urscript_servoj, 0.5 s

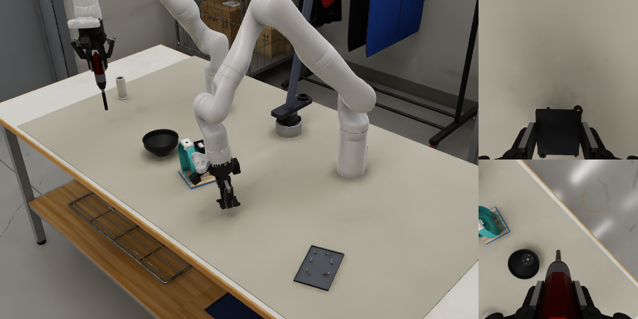R joints 1 36 -18 39 11 106 33, 599 -260 403, -1 0 -100, 71 -70 0, 30. L joints 27 42 15 96 -12 49 19, 503 191 63, -8 4 -100, -45 -89 0, 46. Camera 1416 1238 1095, -57 -61 -54, -71 70 -4
servoj([0.0150, 0.6336, -0.3158, 0.6848, 0.1934, 1.8483, 0.5677]) # right
rq_move(165) # right
servoj([0.4730, 0.7284, 0.2570, 1.6810, -0.2035, 0.8472, 0.3364]) # left
rq_move(118) # left

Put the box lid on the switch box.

servoj([0.0154, 0.6334, -0.3157, 0.6821, 0.1936, 1.8504, 0.5679]) # right
rq_move(198) # right
servoj([0.6726, 0.5847, 0.4152, 1.6317, -0.2477, 1.0547, -0.0791]) # left
rq_move(149) # left
